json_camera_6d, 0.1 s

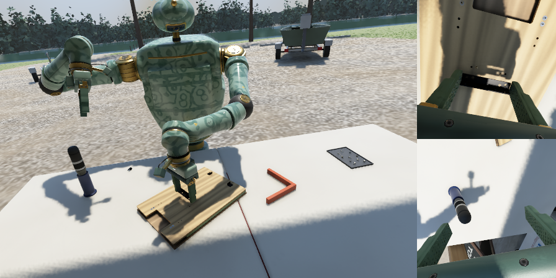R -417 -94 759, 7 100 2, 52 -2 -85, 110. L -77 177 744, 9 89 44, -68 -27 69, 71. Base. Camera 534, -9 -90 -44
{"right": {"position": [-0.417, -0.094, 0.759], "rotation": [0.852, -0.069, 0.519, 0.519, -0.023, -0.855], "gripper": 0.110}, "left": {"position": [-0.077, 0.177, 0.744], "rotation": [-0.732, 0.357, -0.580, -0.675, -0.270, 0.686], "gripper": 0.071}, "base": [0.000, 0.000, 0.000]}

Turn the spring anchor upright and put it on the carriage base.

{"right": {"position": [-0.417, -0.093, 0.759], "rotation": [0.852, -0.069, 0.519, 0.519, -0.023, -0.855], "gripper": 0.110}, "left": {"position": [-0.079, 0.183, 0.745], "rotation": [-0.732, 0.357, -0.580, -0.675, -0.270, 0.686], "gripper": 0.061}, "base": [0.000, 0.000, 0.000]}
